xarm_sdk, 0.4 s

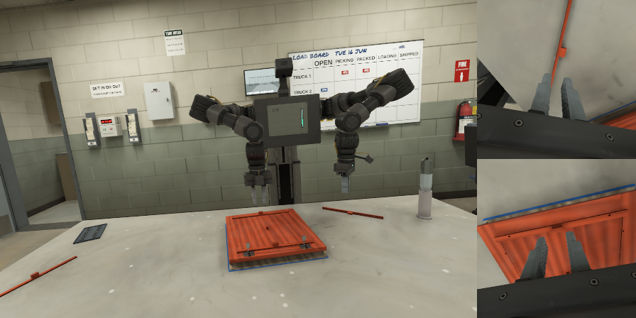R 479 -207 100, 0 0 -100, -11 99 0, 28. L 443 164 104, 2 -4 -100, 78 -62 4, 16. Base. Camera 1363 -254 428, -99 -3 -16, -1 100 -9
right.set_servo_cartesian([478.9, -206.6, 100.1, -179.9, 0.1, -173.7])
right.set_gripper_position(214)
left.set_servo_cartesian([442.8, 163.7, 103.6, 177.4, 1.1, 51.7])
left.set_gripper_position(123)
base.move(0.0, 0.0, 0.0)

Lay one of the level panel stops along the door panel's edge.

right.set_servo_cartesian([478.7, -205.9, 100.2, -179.8, 0.1, -173.8])
left.set_servo_cartesian([442.0, 164.2, 93.7, 179.7, 0.0, 52.4])
base.move(0.1, 0.0, 0.0)
